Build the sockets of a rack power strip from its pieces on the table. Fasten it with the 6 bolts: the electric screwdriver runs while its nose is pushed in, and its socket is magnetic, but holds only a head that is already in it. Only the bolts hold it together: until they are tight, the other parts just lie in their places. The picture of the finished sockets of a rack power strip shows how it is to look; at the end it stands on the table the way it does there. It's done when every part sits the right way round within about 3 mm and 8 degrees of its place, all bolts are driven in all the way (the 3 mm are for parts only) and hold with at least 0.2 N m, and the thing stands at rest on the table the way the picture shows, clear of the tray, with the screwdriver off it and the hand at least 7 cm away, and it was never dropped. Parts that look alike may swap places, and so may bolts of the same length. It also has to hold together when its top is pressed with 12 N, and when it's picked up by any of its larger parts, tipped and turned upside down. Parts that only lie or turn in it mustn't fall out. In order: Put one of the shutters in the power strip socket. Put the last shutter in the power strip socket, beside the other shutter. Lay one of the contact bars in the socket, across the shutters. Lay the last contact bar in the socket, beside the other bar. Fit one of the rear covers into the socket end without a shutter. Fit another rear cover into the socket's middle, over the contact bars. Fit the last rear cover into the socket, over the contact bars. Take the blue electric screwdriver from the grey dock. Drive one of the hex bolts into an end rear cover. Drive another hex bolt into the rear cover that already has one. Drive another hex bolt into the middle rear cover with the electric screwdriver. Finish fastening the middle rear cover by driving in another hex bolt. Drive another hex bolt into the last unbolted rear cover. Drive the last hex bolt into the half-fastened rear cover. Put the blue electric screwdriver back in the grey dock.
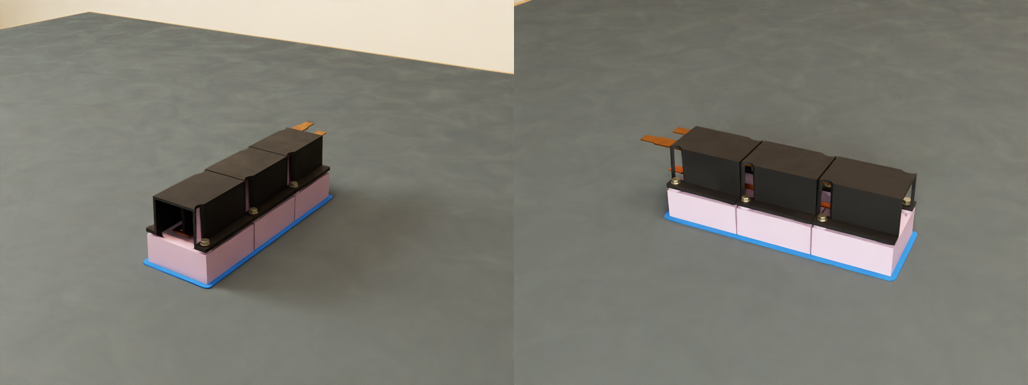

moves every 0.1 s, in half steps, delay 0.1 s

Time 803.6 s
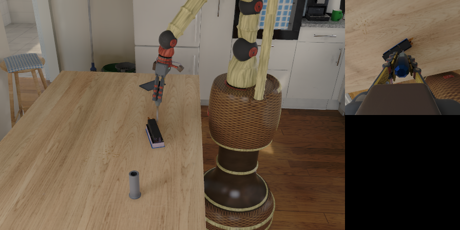C529 R489684621485599498524505597028e567545662

R508516506
R503520503
R501518502
R498512501
R500504503
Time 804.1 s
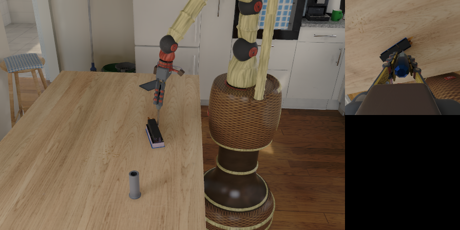C529 R489690622485599499524505597028e565547661

R503500503
R503498503
hold
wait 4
R503496500
R503500500
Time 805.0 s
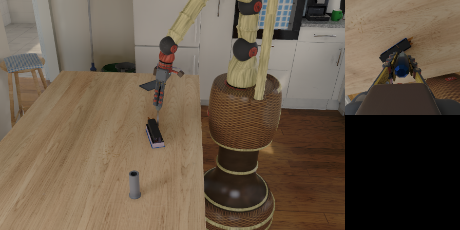C529 R489690622485599499524505597028e564548660

R503502500
R503500500
R501498502
R501498502
R503500503
